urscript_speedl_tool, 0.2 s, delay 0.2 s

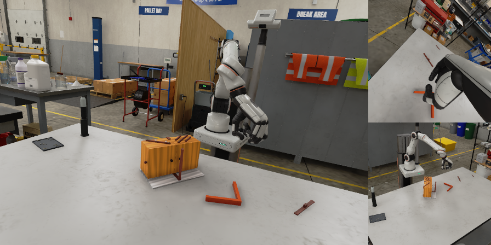R 276 302 785, -12 99 5, 88 13 -45, 4, tips 24 48 154, 25 86 157, 9 62 105, -14 57 94, -30 55 84. Base. Camera 503, 3 30 95, 100 -10 0

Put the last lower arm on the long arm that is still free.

speedl(in_tool([0.001, -0.001, 0.001, 0.00, 0.00, 0.00]), a=5)
rq_move(247)
set_thumb([0.000, 0.000, 0.000])
set_index([0.000, 0.000, 0.000])
set_middle([0.000, 0.000, 0.000])
set_ring([0.000, 0.000, 0.000])
set_little([0.000, 0.000, 0.000])
set_base([-0.049, 0.191, 0.01])
